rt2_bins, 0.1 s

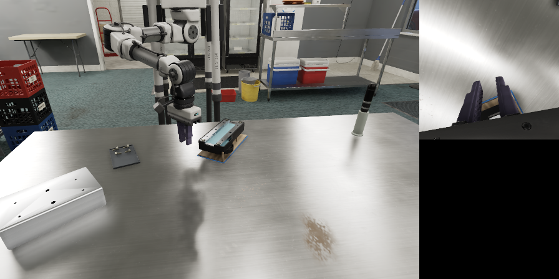R 770 -30 121, 1 0 -100, -76 -65 0, 22. Base. Camera 1520 -32 520, -88 10 -47, 11 99 -1

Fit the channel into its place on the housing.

0 128 128 128 128 128 128 205 130 119 128
